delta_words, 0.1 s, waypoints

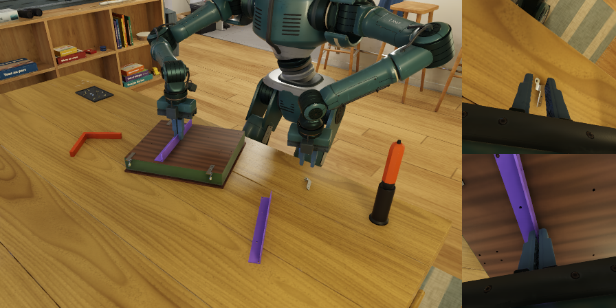R -163 591 1074, 0 100 0, 96 0 -27, 3. L 220 601 936, 9 96 26, 94 0 -33, 20. Base. Camera 661, 0 52 85, 100 0 0

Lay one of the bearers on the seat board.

R right 0 cw 1 tipright 1 open 3 L down 4 B500500500
